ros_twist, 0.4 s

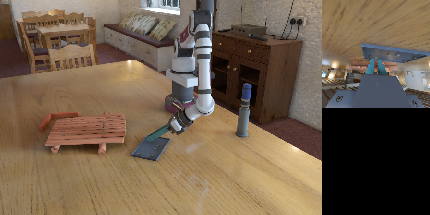R 275 219 24, 57 -54 -62, 69 73 0, 10. Camera 664 1038 550, -43 -81 -41, -88 47 -1

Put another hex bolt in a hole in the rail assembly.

twist: {linear: {x: 0.000, y: 0.000, z: -0.016}, angular: {x: 0.00, y: 0.00, z: 0.00}}
gripper: {position: 0.010}
